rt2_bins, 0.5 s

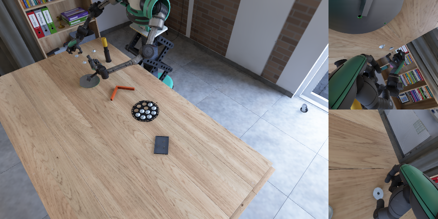R 553 -237 785, 0 0 -100, 77 -64 0, 26, tips 16 18 106, 17 75 108, 6 44 74, -10 40 66, -21 39 60. L 559 24 892, 0 -86 50, 17 49 85, 26, tips 16 -19 107, 16 -75 108, 6 -43 74, -10 -40 66, -21 -39 59. Base. Camera 1014 1315 1774, -45 -48 -75, -74 67 1

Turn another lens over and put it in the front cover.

0 127 129 113 128 128 128 186 128 128 128 128 128 128 128 128 128 128 128 128 128 128 128 128 128 128 128 128 128 186 128 128 128 128 128 128 128 128 128 128 128 128 128 128 128 128 128 128
